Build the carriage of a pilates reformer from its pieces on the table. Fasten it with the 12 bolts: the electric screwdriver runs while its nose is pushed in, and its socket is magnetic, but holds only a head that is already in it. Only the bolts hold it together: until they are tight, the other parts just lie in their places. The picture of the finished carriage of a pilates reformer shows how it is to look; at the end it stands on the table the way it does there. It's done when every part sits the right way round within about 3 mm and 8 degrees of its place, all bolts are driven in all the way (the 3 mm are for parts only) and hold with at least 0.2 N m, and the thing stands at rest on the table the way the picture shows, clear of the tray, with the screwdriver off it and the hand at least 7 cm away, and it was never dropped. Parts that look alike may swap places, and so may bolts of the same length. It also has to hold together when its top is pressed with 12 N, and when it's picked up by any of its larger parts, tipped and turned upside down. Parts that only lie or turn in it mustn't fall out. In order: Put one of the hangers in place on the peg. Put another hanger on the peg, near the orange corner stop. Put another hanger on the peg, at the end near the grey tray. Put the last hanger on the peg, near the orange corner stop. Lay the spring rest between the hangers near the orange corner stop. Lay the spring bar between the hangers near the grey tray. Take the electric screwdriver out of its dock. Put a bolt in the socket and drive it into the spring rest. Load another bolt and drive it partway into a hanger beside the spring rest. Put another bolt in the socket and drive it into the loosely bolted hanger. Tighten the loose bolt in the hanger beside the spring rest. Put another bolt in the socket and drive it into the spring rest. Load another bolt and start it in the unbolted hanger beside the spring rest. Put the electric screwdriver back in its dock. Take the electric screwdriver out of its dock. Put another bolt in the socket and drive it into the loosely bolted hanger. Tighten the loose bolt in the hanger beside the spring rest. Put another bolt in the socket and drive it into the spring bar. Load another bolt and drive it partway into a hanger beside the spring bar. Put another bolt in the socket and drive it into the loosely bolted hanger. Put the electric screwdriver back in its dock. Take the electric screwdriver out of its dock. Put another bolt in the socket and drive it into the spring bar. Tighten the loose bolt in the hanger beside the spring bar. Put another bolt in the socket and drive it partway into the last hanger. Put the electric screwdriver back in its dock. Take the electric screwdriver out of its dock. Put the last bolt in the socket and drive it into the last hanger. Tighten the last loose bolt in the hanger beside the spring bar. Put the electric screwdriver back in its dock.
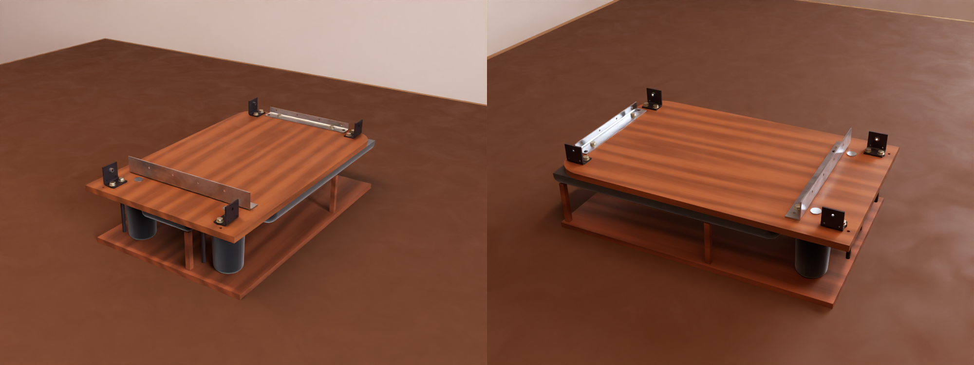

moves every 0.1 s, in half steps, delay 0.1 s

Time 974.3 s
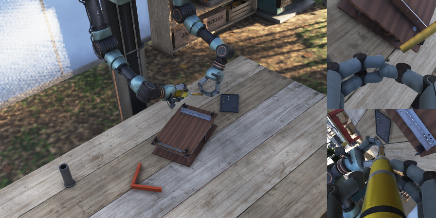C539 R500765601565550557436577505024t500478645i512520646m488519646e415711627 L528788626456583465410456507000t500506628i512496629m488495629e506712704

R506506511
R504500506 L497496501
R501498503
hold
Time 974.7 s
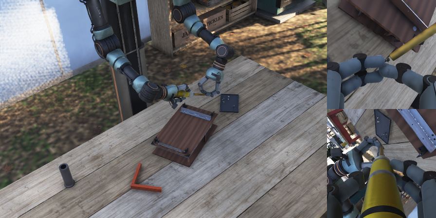C539 R502766603565550557436577505024t500478645i512520646m488519646e416711628 L528788626456583465410456508000t500506628i512496629m488495629e506712704

L499498502
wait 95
R499496502
R501496503
R500498504
R500498504496498498500
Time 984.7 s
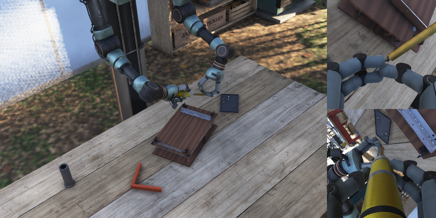C539 R502766603565550557436577505024t500478645i512520646m488519646e417711628 L528788626456583465410456507000t500506628i512496629m488495629e506712704

R500500504489492491500
R500500504481486483500
R500498504478482480500
R501498503477482482500
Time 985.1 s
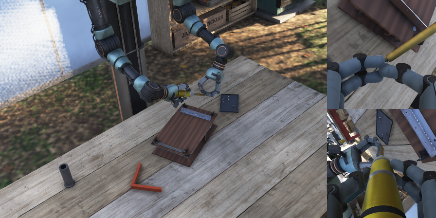C539 R502767604565550557443582493024t500478645i512520646m488519646e417711628 L528788626456583465410456507000t500505628i512496630m488495629e506712704

R501498503477482482500
R500498504478482480500
R500500504478482480500
R500500504477482482500
